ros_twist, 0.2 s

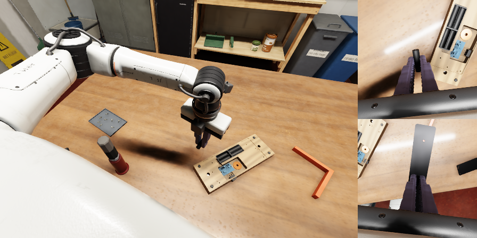R 399 -268 264, 0 0 -100, -13 -99 0, 7. L 428 104 89, 9 -1 -100, -14 -99 0, 13. Base. Head 28 50. Camera 138 36 556, 57 30 -77, 47 -88 0

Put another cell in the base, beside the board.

right_twist: {linear: {x: 0.000, y: 0.000, z: 0.000}, angular: {x: 0.00, y: 0.00, z: 0.00}}
right_gripper: {position: 0.000}
left_twist: {linear: {x: 0.041, y: -0.209, z: -0.012}, angular: {x: -0.03, y: -0.12, z: -1.03}}
left_gripper: {position: 0.000}
cmd_vel: {linear: {x: 0.000, y: 0.000}, angular: {z: 0.00}}
head: {pan: 0.00, tilt: 0.00}
